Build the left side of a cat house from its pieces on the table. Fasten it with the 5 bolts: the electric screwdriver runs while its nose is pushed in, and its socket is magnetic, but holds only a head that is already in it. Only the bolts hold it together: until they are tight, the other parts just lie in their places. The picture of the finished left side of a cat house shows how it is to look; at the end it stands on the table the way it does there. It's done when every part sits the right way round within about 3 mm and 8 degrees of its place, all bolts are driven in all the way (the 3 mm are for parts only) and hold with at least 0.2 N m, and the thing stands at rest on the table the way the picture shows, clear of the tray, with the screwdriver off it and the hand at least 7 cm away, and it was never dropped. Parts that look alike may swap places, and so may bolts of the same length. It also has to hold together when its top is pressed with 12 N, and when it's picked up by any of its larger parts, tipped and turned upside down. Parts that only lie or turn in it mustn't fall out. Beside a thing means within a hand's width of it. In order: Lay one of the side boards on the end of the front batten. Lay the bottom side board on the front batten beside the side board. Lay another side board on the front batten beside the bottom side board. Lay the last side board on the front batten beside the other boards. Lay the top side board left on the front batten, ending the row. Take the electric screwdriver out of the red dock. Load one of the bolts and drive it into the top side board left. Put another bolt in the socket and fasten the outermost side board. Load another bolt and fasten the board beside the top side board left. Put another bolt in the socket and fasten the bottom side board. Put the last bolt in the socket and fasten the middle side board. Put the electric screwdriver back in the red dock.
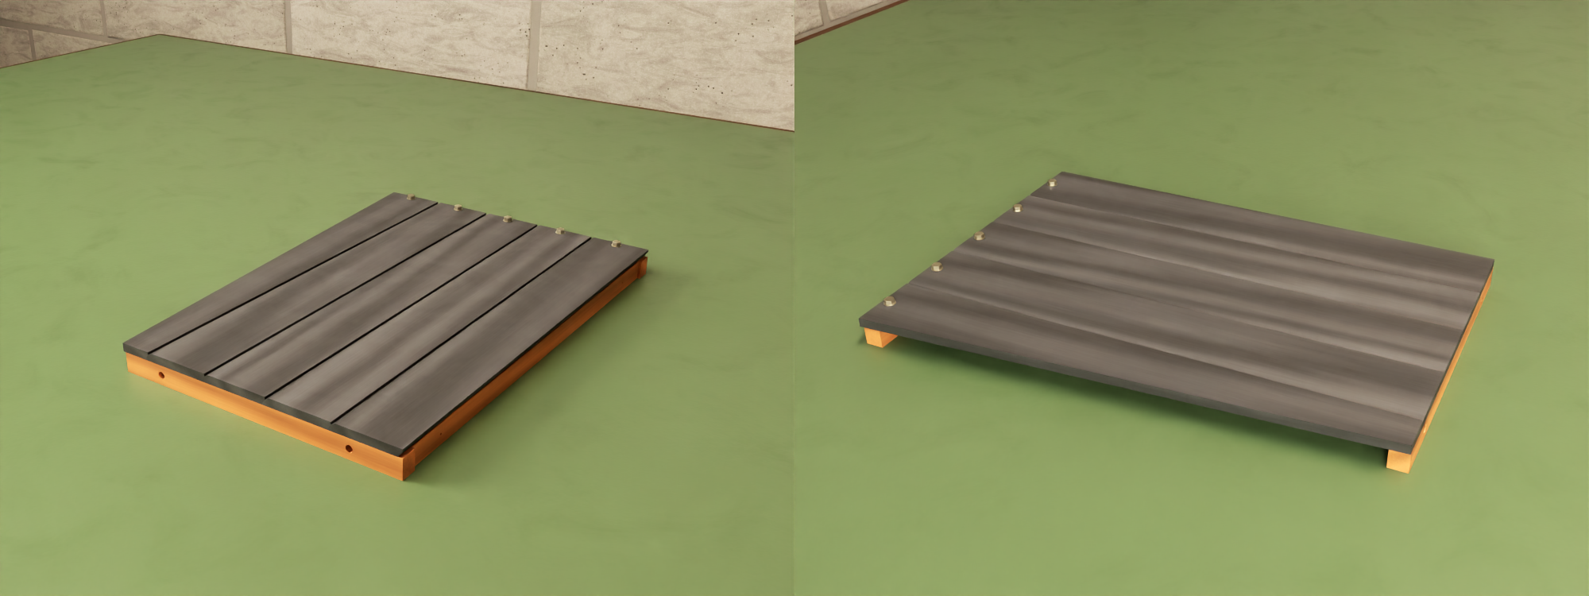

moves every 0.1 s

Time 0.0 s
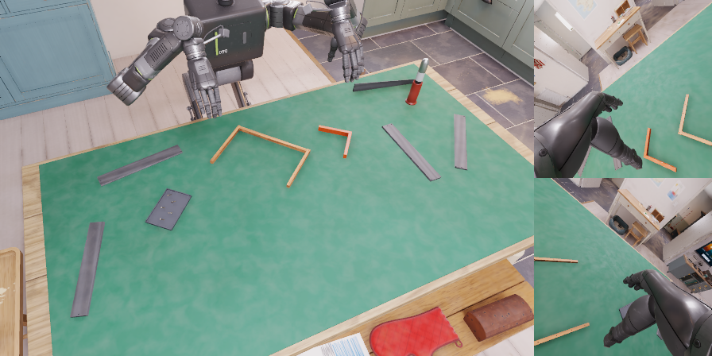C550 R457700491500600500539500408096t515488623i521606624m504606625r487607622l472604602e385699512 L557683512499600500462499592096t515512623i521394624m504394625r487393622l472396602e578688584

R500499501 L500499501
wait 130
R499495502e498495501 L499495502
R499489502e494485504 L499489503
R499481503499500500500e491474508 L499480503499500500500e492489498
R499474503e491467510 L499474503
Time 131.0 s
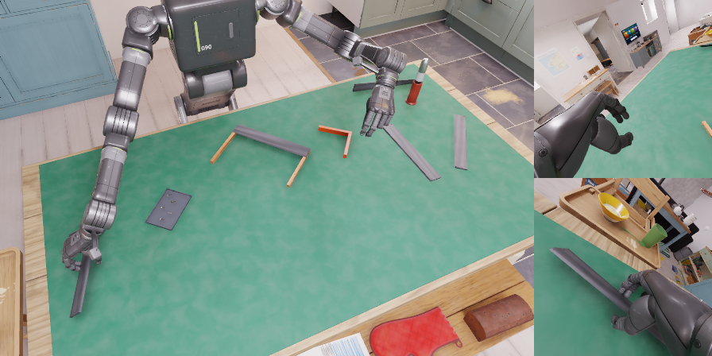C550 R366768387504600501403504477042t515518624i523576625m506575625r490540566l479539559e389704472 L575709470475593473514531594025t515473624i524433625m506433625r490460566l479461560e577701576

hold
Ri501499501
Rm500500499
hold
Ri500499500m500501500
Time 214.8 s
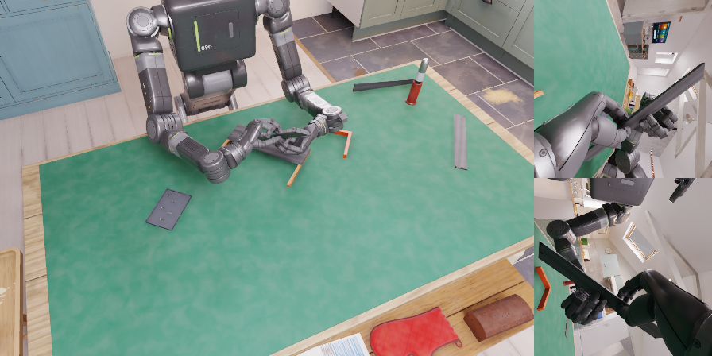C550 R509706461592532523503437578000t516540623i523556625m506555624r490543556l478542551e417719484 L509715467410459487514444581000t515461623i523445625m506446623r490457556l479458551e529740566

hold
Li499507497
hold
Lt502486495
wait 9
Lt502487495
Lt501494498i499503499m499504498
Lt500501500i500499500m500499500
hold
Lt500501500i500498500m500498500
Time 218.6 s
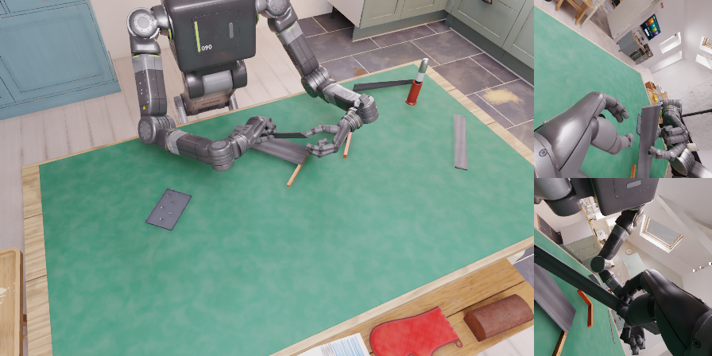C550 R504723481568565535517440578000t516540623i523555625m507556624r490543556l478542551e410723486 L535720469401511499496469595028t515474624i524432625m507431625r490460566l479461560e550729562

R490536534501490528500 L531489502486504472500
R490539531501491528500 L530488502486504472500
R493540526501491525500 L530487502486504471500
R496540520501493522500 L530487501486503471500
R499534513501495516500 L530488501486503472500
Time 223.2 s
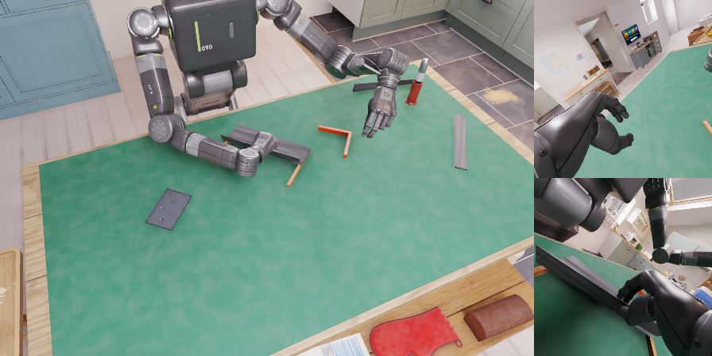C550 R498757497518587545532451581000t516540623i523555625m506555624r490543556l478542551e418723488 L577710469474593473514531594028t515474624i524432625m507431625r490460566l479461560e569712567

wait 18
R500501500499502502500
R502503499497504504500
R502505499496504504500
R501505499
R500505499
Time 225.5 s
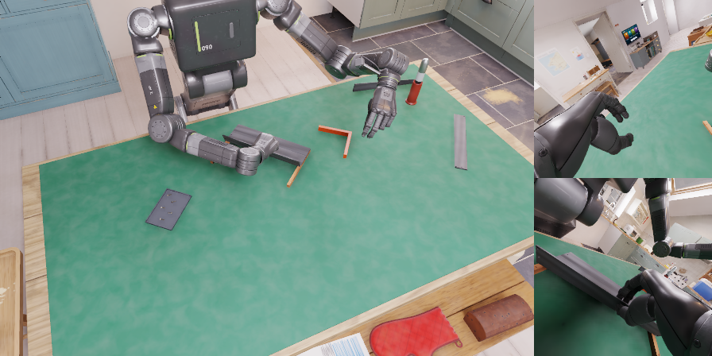C550 R499759496516590541538456581000t516540623i523555625m506555624r490543556l478542551e417723488 L577710469474593473514531594028t515474624i524432625m507431625r490460566l479461560e569712567

R499504500500501500500
hold
hold
hold
hold
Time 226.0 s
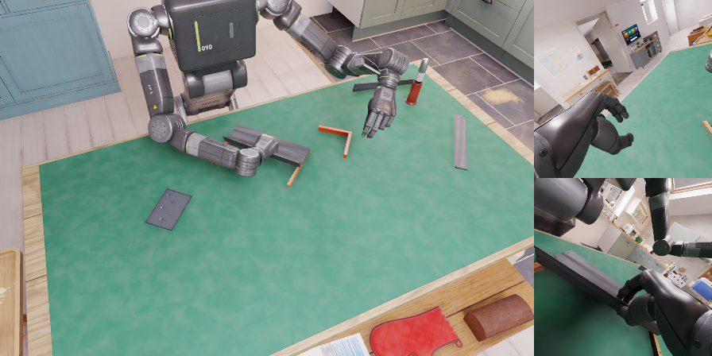C550 R499760496516590541539456581000t516540623i523555625m506555624r490543556l478542551e417723488 L577710469474593473514531594028t515474624i524432625m507431625r490460566l479461560e569712567

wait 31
Rt501508497i499496498m500497498
Rt500501500i500499500m500499500
Rt500499500i500501500m500501500
Rt500498500i500502500m500502500
Rt500498500i500502500m500502500
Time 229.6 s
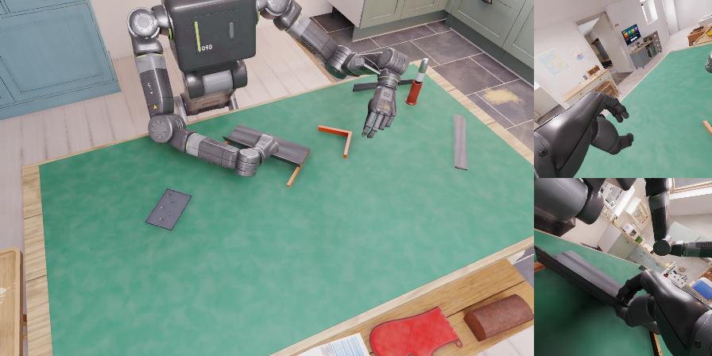C550 R499760496516590541539456581005t515538623i523557625m506557624r490543556l478542551e417723488 L577710469474593473514531594028t515474624i524432625m507431625r490460566l479461560e569712567

Rt500498500i500503500m500503500
Rt500492500i500508500m500507500r500499504l500498502
Rt500492501m500507501l500499503
Rm500506501r500498507l500498506
Rt500497500l500499504
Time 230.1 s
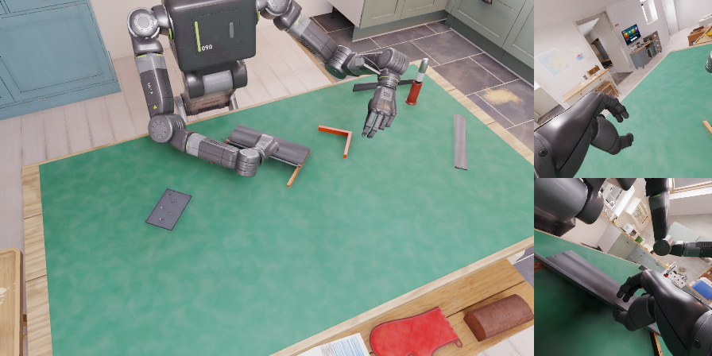C550 R499760496516590541539456581022t515529624i523565625m506565625r490541562l478540556e417723488 L577710469474593473514531594028t515474624i524432625m507431625r490460566l479461560e569712567

R498501497t500498500r500501503
R497505493i501501500r500499503l501499503
R496507490
R496506492r500499502
R495504494
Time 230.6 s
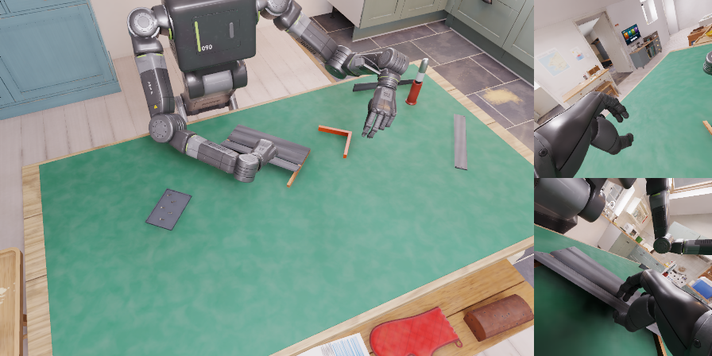C550 R498763493516590541539456581024t515527624i524566625m506566625r490540566l479539559e418723488 L577710469474593473514531594028t515474624i524432625m507431625r490460566l479461560e569712567

R495502495
R496501494
R497500493
R502500492
R511499491
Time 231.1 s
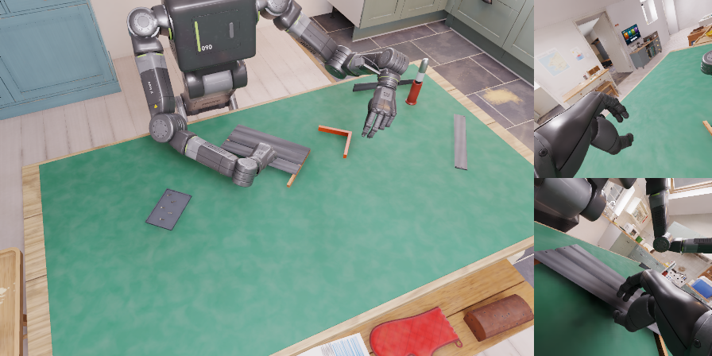C550 R498764489516590541539456581024t515527624i524566625m506566625r490540566l479539559e419722487 L577710469474593473514531594028t515474624i524432625m507431625r490460566l479461560e569712567

R519498489
R523498488e534477494
R519498492
R510498499
R502499505e501498498
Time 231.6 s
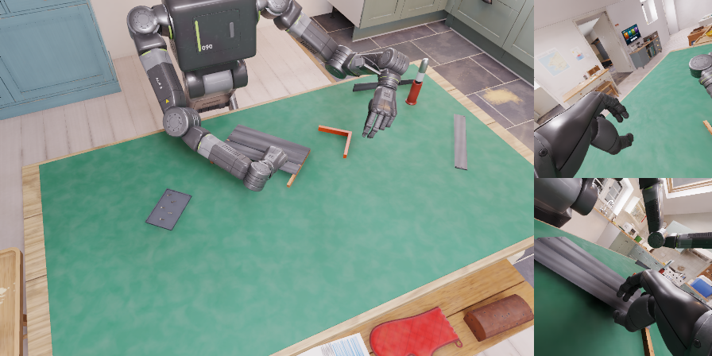C550 R506764486516590541539456581024t515527624i524566625m506566625r490540566l479539559e431714485 L577710469474593473514531594028t515474624i524432625m507431625r490460566l479461560e569712567

R500499506
R500499504
hold
hold
hold
hold
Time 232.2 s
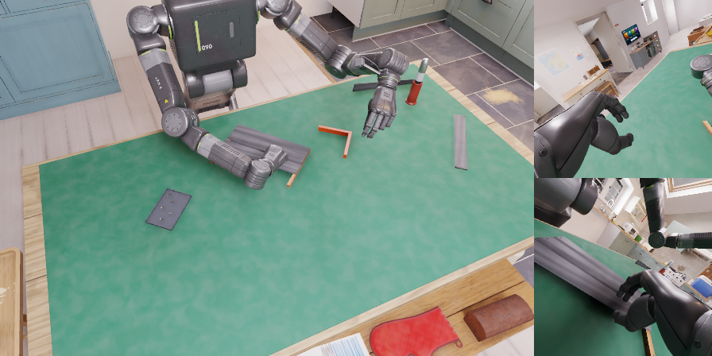C550 R507764487516590541539456581024t515527624i524566625m506566625r490540566l479539559e430714485 L577710469474593473514531594028t515474624i524432625m507431625r490460566l479461560e569712567

R499499500
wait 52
R499499501
R500499502
R501500504
R501499505
R501498505
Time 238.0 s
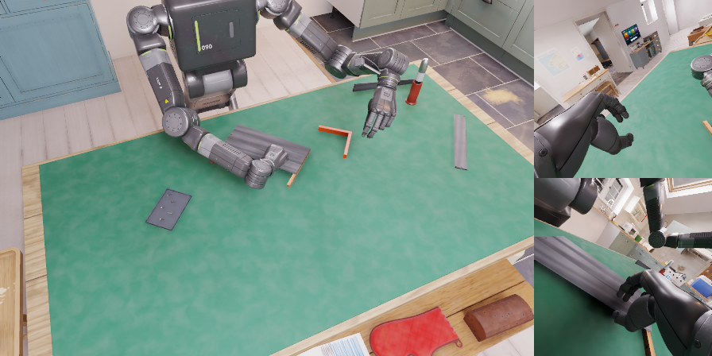C550 R507764488516590541539456581024t515527624i524566625m506566625r490540566l479539559e431714485 L577710469474593473514531594028t515474624i524432625m507431625r490460566l479461560e569712567

R500498504
R500499503
R499499502
hold
hold
hold
hold
hold
hold
hold
hold
Rt500501500
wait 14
Rt500502500
hold
hold
hold
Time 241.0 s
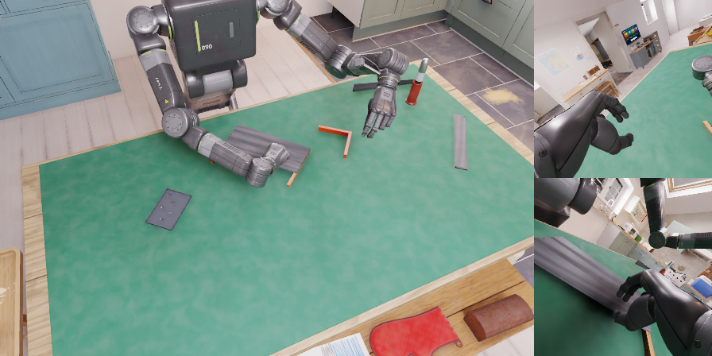C550 R508764489516590541539456581024t515527624i524566625m506566625r490540566l479539559e430715485 L577710469474593473514531594028t515474624i524432625m507431625r490460566l479461560e569712567

Rt500501500
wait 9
Rt500501499
hold
hold
hold
hold
hold
hold
hold
hold
Rt500500501
hold
hold
hold
hold
hold
hold
Rt500501499
hold
hold
hold
hold
hold
hold
hold
Rt500500501
hold
hold
hold
Rt500500499
hold
hold
hold
hold
hold
Rt500501500
hold
hold
hold
hold
hold
hold
hold
Rt500501501
hold
hold
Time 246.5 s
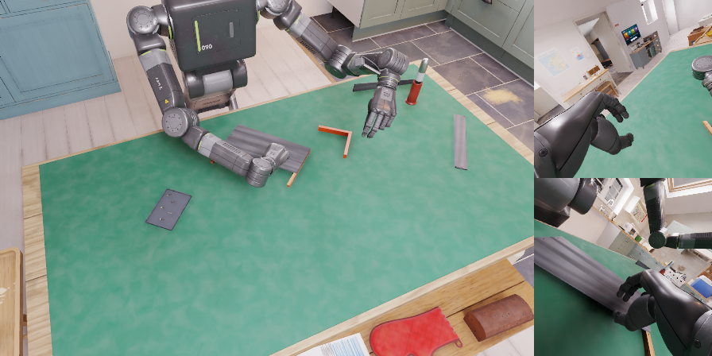C550 R508764489516590541539456581024t515527625i524566625m506566625r490540566l479539559e430715485 L577710469474593473514531594028t515474624i524432625m507431625r490460566l479461560e569712567

hold
hold
hold
Rt500500499
hold
hold
hold
hold
hold
hold
hold
hold
hold
hold
hold
Rt501501500
hold
hold
hold
hold
Rt500501500
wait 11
Rt499500500
hold
hold
hold
hold
hold
hold
hold
Rt500501500
hold
hold
hold
hold
Rt501500500
hold
hold
hold
hold
hold
hold
hold
hold
hold
Rt500501499
hold
hold
Rt499500500
hold
hold
Rt500500501
hold
hold
hold
hold
Rt500501500
hold
hold
hold
hold
Rt500500499
hold
hold
hold
Rt501501500
hold
hold
hold
hold
hold
hold
hold
L499499501
R499497500 L504501504501497500500
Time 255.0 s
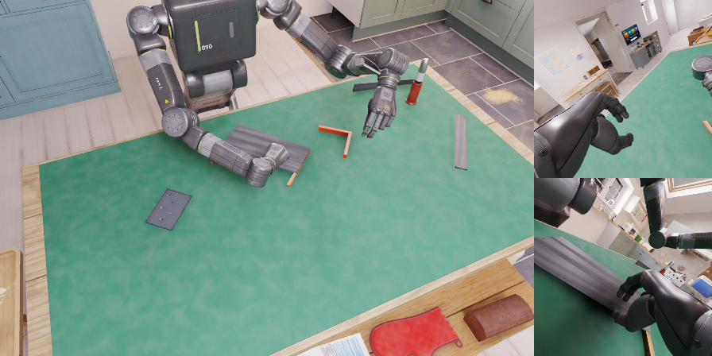C550 R508764489516590541539456581024t515527624i524566625m506566625r490540566l479539559e430715485 L577710470474593473514531594028t515474624i524432625m507431625r490460566l479461560e569712567

R498494499t500501500 L511504509502493500500t500501500i500499500
R497486498500502500500 L522508516503488500500
R495477497501506501500t499500500 L530512522503483501500t500502500m499499500
R492466495502512501500 L537516527504479500500i500499500
R487458491502517502500 L539518529505478500500i500499500m500498500
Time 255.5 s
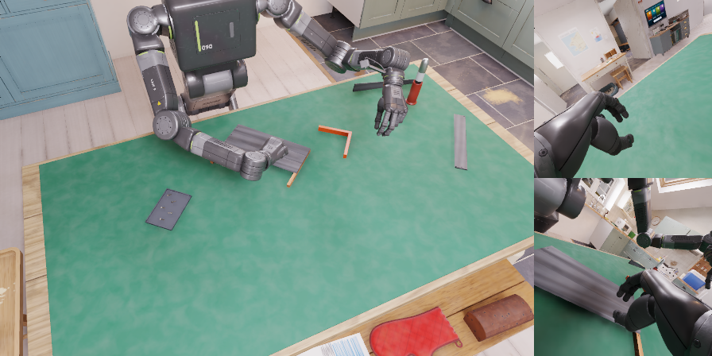C550 R506753487520589540548455576023t515528624i524566625m506566625r490540566l479539559e423716483 L592717479481594473488526596031t515476624i524430625m506431625r490460566l479461560e570713577

R480456484502522502500 L540517529505478500500t500501500
R474458478503524502500e447501490 L541517529505477500500t500501500i500499500m500498500
R468466472503525502500 L542517528506477500500m500499500
R465472468503524503500 L541517527506477500500t500502500i500498500m500499500
R462479465503523503500 L541518528506477500500
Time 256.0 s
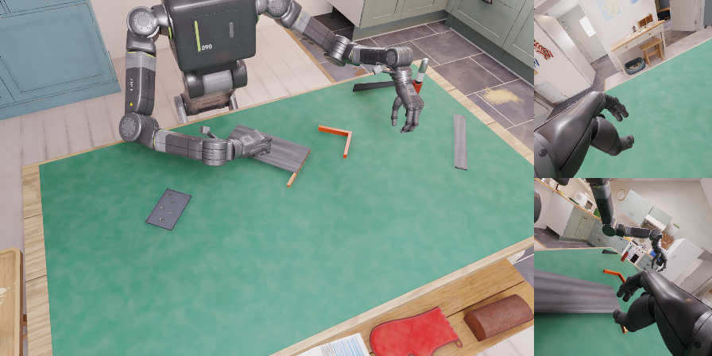C550 R493736474530589533576456548023t515528624i524566625m506566625r490540566l479539559e398717480 L614726493490597476451516586034t515478624i524428625m506428625r490460566l479461560e570713588

R461483464503521502500 L541520529505477500500m500499500
R461486463502520502500 L541520529505477500500m500499500
R461486462502520502500 L541519529506477500500t500501500i500499500m500498500
R461485462502520502500 L541519529506477500500m500499500
R461485464502520502500 L540518528506477499500t500502500i500498500m500499500
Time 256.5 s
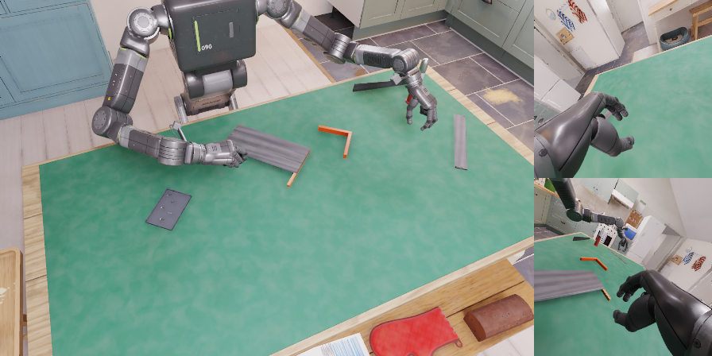C550 R474728455538589524589458516023t515528624i524566625m506566625r490540566l479539559e377713481 L637737508497598483421509561037t515479624i524427625m506427625r490460566l479461560e570713591

R462484466502520503500 L539519528506477499500m500499500
R462484467502520503500e466483504 L539518528506477499500t500502500
R461483466502520503500 L540518527506477500500m500499500
R459482464501521503500 L540518526506477500500t501502500i500499500m500499500
R459483464501521503500 L540516525506478499500m500499500
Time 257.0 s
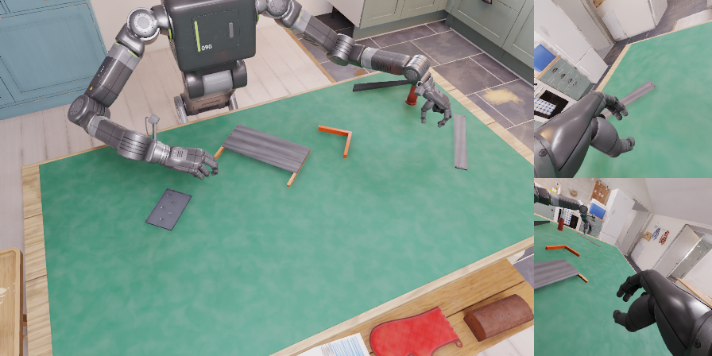C550 R454720437540591513591463482023t515528624i524566625m506566625r490540566l479539559e361705484 L658747522502600493404504526041t515482624i524425625m506425626r490460566l479461560e572711586

R460485464501520502500 L539515524506479499500i500499500m500499500
R461485464502520502500 L531511519504483499500
R463485464502520503500 L520507512503489499500
R463485466501520503500 L510503505502494499500
R465486469501519503500
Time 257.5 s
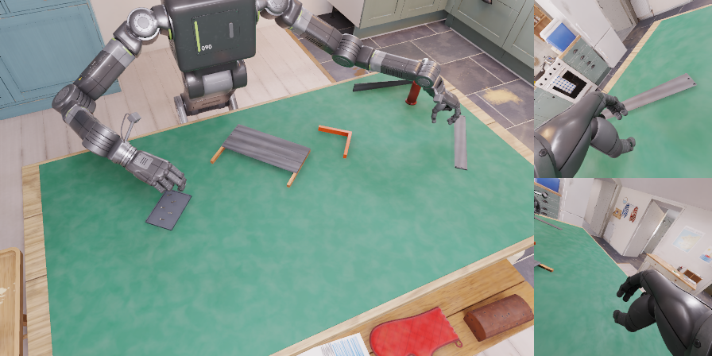C550 R436713418539592502581467451023t515528624i524566625m506566625r490540566l479539559e351697486 L670752530504600499400504505043t515482624i524425625m506424626r490460566l479461560e575705575

R472489476501514502500
R481491482500510501500
R490495490500505501500
hold
hold
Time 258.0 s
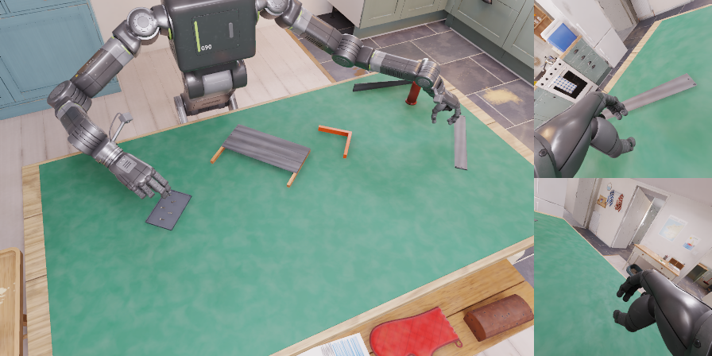C550 R429710411537593498575470441023t515528624i524566625m506566625r490540566l479539559e349694486 L670752530504600499400504505043t515482624i524425625m506424626r490460566l479461560e575705575

hold
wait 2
B498503498
B493512491
B485524482
B478536473
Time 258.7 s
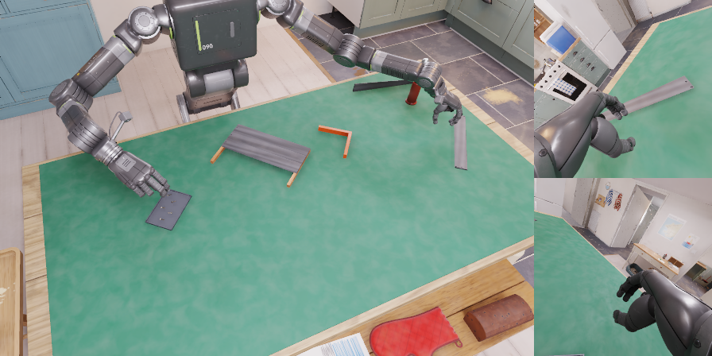C550 R427711415537593498573470439023t515528624i524566625m506566625r490540566l479539559e350694493 L671751527505600500400505508043t515482624i524425625m506424626r490460566l479461560e579705576

R503495506 B473545466
B469552461
B467555459
B467555459
B469552461
